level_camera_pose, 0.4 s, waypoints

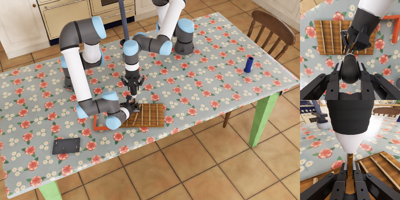R -115 1335 1205, 35 41 84, 92 0 -38, 10. L -112 1199 1212, 0 100 -4, -100 0 -1, 35. Camera 2151, -1 73 68, 100 1 0
R471834551535541584592500462010 L472800553500600496400500499035

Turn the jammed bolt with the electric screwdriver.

R472834551526541587596499472000 L472800553500600495400500499025
